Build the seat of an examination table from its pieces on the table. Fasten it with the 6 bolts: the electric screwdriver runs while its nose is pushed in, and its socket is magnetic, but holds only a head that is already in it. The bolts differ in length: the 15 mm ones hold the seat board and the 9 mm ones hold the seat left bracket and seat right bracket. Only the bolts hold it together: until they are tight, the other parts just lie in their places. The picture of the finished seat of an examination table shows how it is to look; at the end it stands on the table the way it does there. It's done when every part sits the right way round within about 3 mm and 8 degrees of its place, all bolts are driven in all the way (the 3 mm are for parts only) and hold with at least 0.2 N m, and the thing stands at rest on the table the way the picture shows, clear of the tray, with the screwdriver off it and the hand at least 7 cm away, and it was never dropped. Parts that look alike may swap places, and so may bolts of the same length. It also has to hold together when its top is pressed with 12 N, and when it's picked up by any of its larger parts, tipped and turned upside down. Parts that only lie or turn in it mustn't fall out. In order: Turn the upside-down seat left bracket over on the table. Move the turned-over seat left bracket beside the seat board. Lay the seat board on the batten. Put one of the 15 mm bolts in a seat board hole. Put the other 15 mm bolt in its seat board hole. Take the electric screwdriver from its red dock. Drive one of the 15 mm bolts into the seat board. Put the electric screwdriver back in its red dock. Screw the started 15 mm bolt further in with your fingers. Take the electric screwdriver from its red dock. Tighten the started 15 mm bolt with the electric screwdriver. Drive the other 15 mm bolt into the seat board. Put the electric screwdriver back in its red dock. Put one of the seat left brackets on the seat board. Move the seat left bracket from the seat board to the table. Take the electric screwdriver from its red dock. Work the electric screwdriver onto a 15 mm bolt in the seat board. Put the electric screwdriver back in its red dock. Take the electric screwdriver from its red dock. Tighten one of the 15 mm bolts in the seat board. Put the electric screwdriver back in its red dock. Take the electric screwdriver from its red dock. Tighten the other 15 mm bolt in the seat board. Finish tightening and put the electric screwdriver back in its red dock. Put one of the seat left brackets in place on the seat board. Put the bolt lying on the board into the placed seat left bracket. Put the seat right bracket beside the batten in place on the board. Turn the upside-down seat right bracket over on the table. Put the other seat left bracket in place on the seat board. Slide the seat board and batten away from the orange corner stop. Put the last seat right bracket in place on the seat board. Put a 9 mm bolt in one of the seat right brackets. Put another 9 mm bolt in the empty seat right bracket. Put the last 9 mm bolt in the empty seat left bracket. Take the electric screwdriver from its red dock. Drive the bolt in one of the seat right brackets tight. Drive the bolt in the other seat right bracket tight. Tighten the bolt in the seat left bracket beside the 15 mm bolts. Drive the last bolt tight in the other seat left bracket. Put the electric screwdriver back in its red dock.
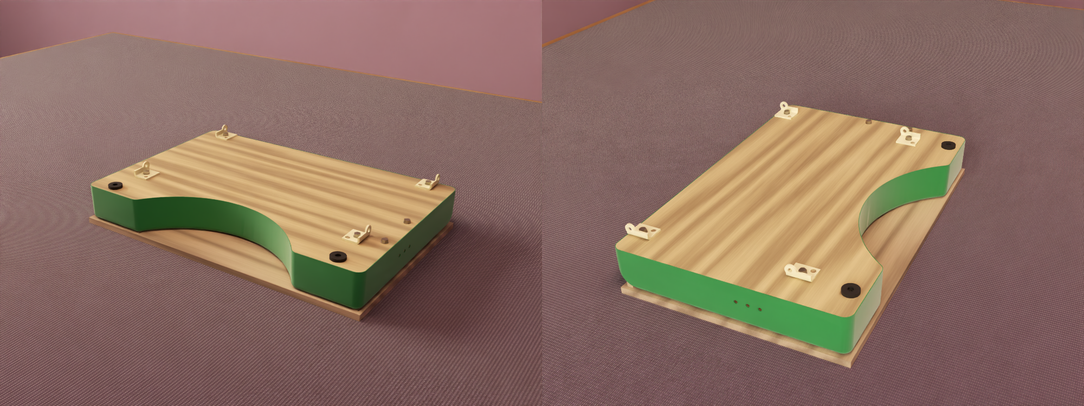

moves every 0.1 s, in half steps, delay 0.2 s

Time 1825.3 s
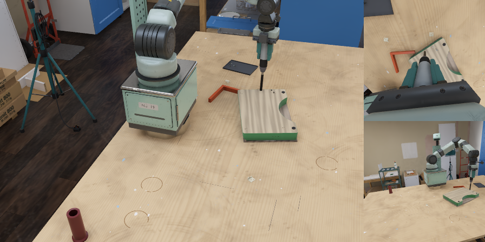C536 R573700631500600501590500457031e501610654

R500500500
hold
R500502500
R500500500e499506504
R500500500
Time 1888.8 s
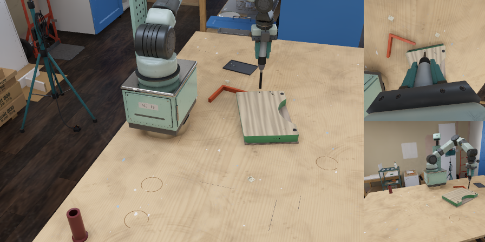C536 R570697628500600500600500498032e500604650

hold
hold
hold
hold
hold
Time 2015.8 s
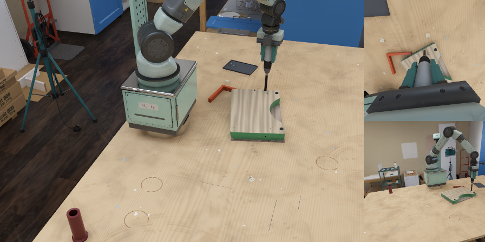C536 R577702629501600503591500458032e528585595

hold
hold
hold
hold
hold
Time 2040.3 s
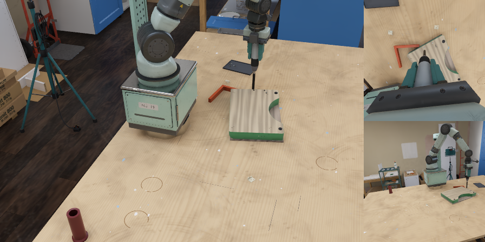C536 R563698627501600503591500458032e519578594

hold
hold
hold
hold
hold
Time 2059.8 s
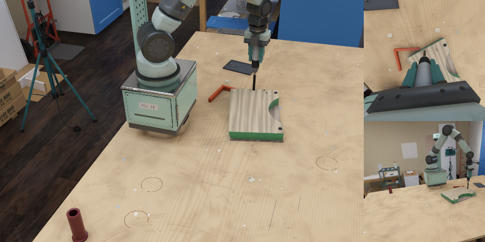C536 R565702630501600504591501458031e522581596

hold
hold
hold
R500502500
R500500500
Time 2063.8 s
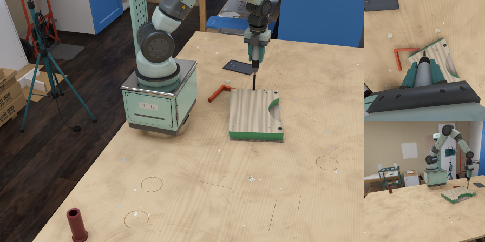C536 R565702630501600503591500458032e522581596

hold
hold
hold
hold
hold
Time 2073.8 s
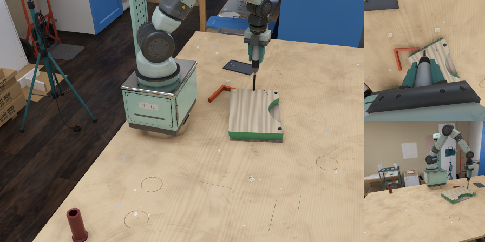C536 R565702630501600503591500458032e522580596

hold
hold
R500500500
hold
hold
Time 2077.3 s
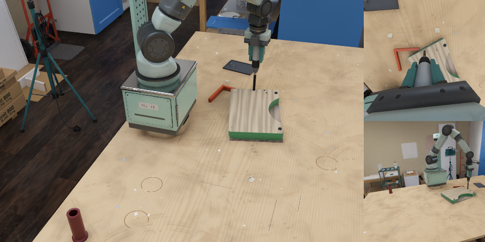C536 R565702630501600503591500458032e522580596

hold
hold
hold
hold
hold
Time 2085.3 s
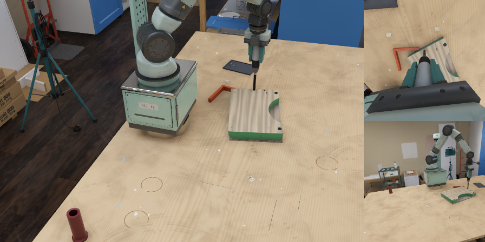C536 R565702630501600502591500458031e522581597

hold
hold
hold
hold
R500504500
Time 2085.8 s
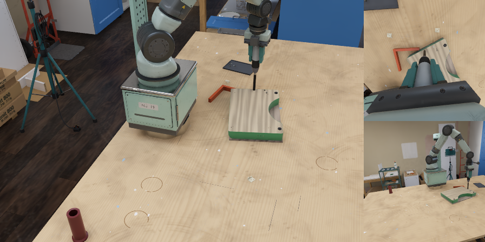C536 R565702630501600502591500458032e522581597

R500502500
R500504500
R500504500
hold
hold
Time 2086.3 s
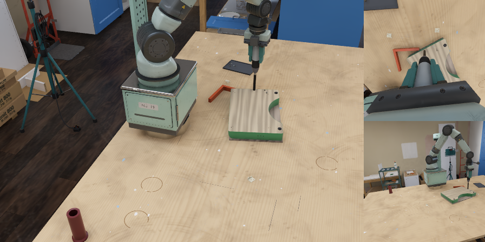C536 R565702630501600503591500458031e522581597

R500502500
hold
R500506500
R500504500
R498502501
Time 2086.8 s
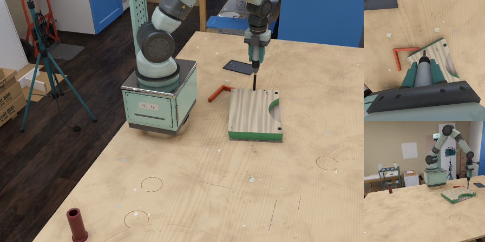C536 R565702630502600504591500458032e523581596

hold
hold
hold
hold
hold
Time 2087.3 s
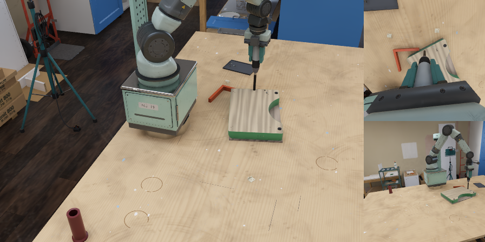C536 R565702630502600504591500458032e522581597

hold
hold
hold
hold
hold
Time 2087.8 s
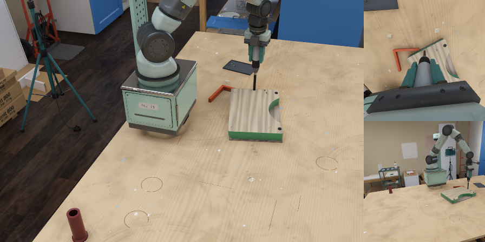C536 R565702630502600503591499458032e522581597

hold
hold
hold
hold
hold
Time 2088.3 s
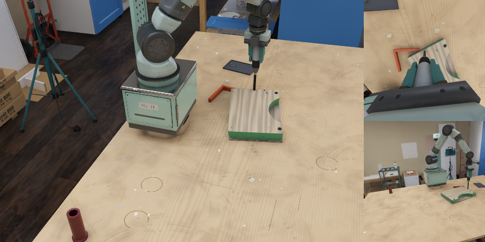C536 R565702630502600503591500458032e522581597

hold
hold
hold
hold
hold
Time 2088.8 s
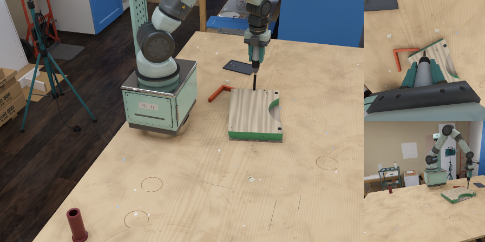C536 R565702630502600504591500458032e522581596

hold
hold
hold
hold
hold
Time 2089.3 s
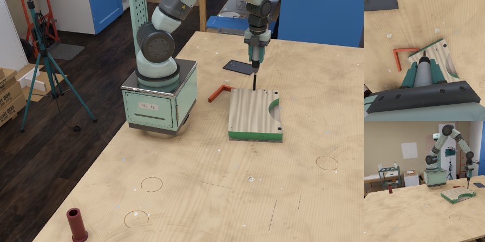C536 R565702630502600503591500458032e522581597

hold
hold
hold
hold
hold
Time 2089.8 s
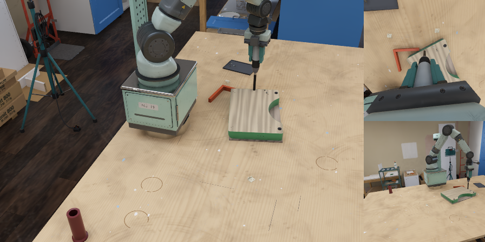C536 R565702630502600503591500458032e522581597

hold
hold
hold
hold
hold
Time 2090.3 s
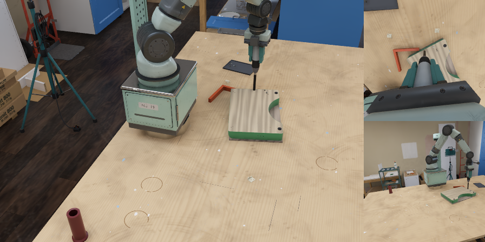C536 R565702630502600503591500458032e522581597

hold
hold
hold
hold
hold
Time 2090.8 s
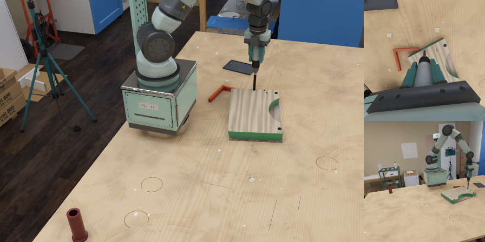C536 R565702630502600503591500458032e522581597

hold
hold
hold
hold
hold
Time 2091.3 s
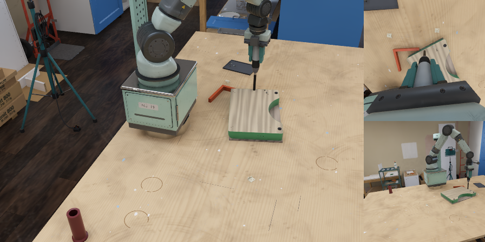C536 R565702630502600503591500458032e522581597

hold
hold
hold
hold
hold
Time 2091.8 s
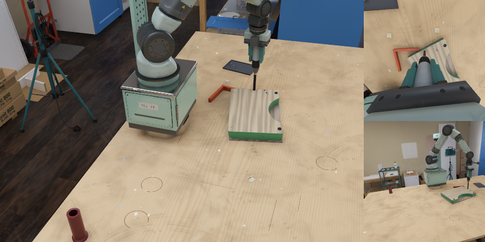C536 R565702630502600503591500458032e522581597

hold
hold
hold
hold
hold
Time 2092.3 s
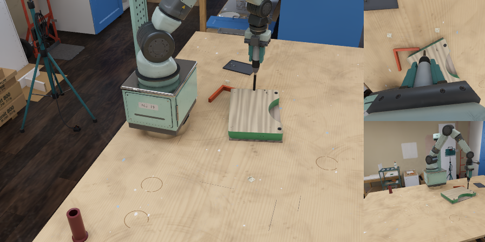C536 R565702630502600503591500458032e522581597

hold
hold
hold
hold
hold
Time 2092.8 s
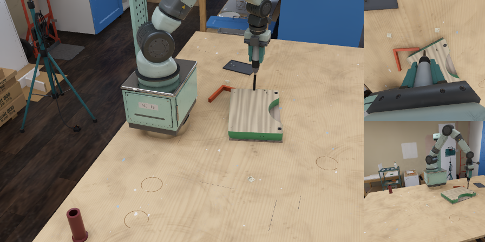C536 R565702630502600503591500458032e522581597

hold
hold
hold
hold
hold
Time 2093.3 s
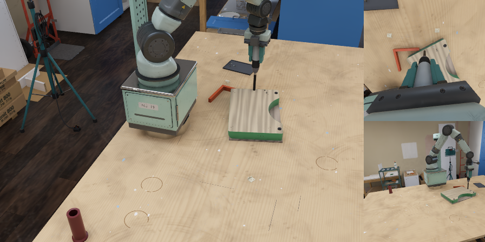C536 R565702630502600503591500458032e522581597

hold
hold
hold
hold
hold
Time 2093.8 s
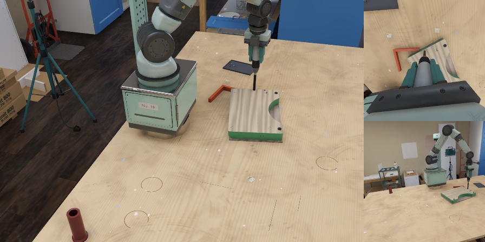C536 R565702630502600503591500458032e522581597

hold
hold
hold
hold
hold
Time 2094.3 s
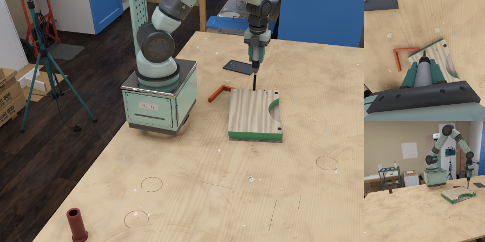C536 R565702630502600503591500458032e522581597

hold
hold
hold
hold
hold
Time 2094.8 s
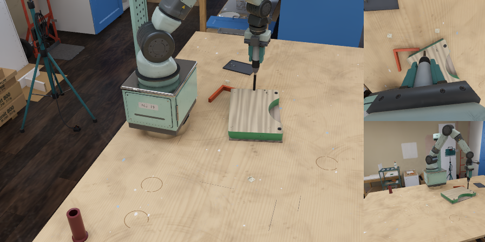C536 R565702630502600503591500458031e522581597

hold
hold
hold
hold
hold
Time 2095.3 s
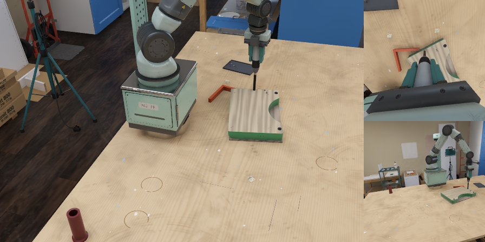C536 R565702630502600503591500458032e522581597

hold
hold
hold
hold
hold
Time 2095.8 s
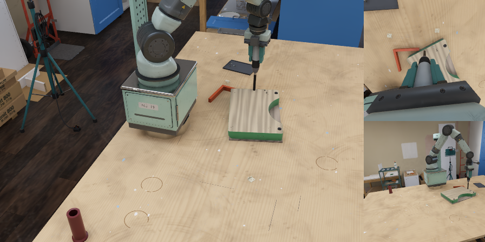C536 R565702630502600503591500458031e522581597

hold
hold
hold
hold
hold
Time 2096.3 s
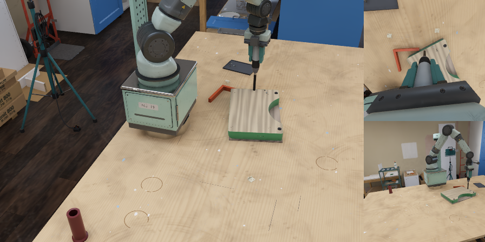C536 R565702630502600503591499458032e522581597

hold
hold
hold
hold
hold
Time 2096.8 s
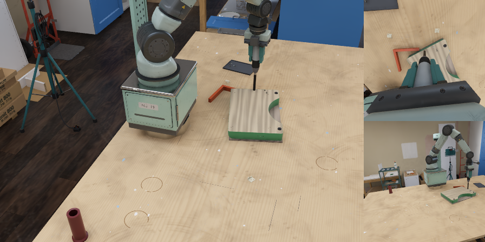C536 R565702630502600503591500458032e522581597

hold
hold
hold
hold
hold
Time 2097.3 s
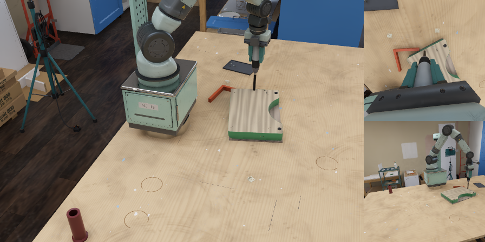C536 R565702630502600503591500458032e522581597

hold
hold
hold
hold
hold
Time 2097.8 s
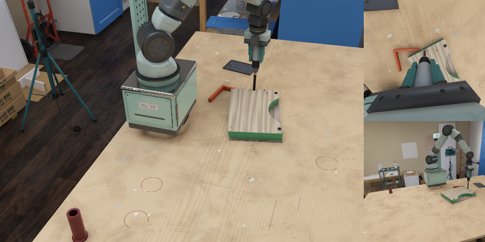C536 R565702630502600503591500458032e522581597

hold
hold
hold
hold
hold
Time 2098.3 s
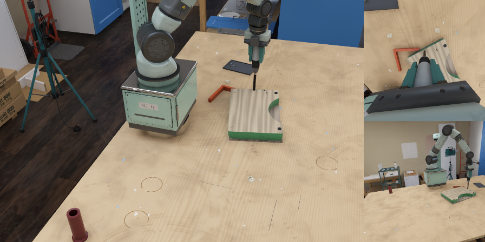C536 R565702630502600503591500459032e522581597

hold
hold
hold
hold
hold
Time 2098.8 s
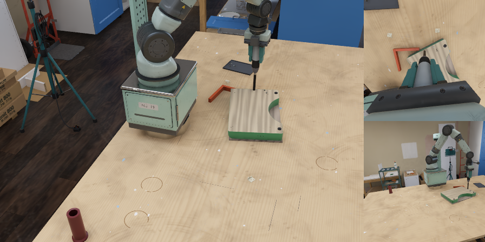C536 R565702630502600503591500459032e522581597

hold
hold
hold
hold
hold
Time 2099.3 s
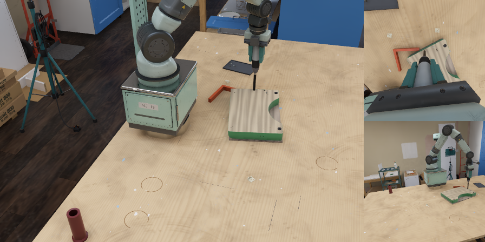C536 R565702630502600503591500458032e522581597

hold
hold
hold
hold
hold
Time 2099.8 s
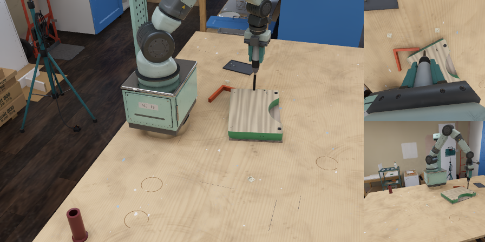C536 R565702630502600503591500458032e522581597

hold
R500502500
hold
R500504500
R500504500
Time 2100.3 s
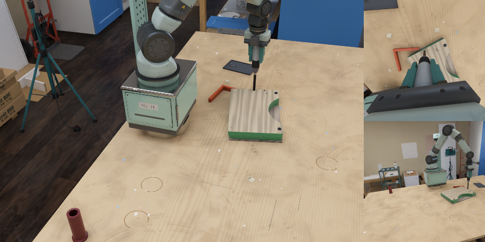C536 R565702630501600503591500458032e522581597

hold
R500502500
hold
R500504500
hold
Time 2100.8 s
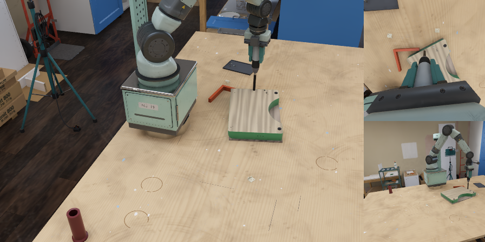C536 R565702630501600503591500458031e522581596

hold
R500502500
hold
hold
hold
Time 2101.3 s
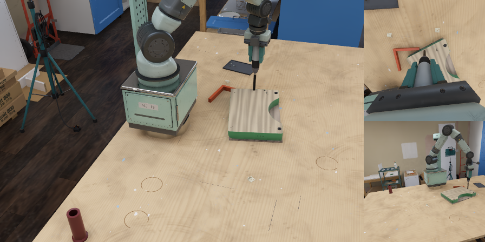C536 R565702630501600503591500458032e522581597

hold
hold
R500504500
R500504500
hold
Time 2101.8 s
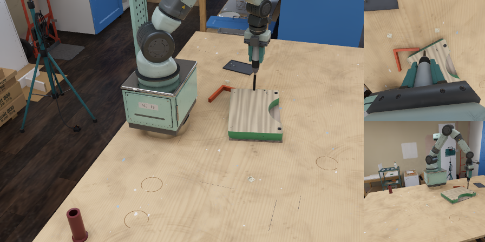C536 R565702630502600503591500458032e522581597

hold
hold
hold
R500502500
hold
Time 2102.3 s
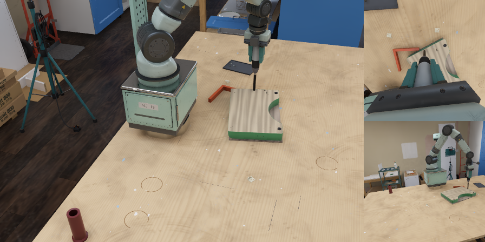C536 R565702630502600504591500458032e522581597

hold
hold
hold
hold
hold
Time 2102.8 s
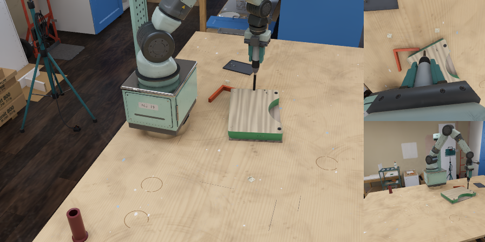C536 R565702630502600503591500458032e522581597

hold
hold
hold
hold
hold
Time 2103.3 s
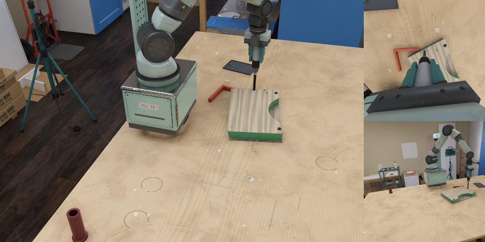C536 R565702630502600503591500458032e522581597

hold
hold
hold
hold
hold
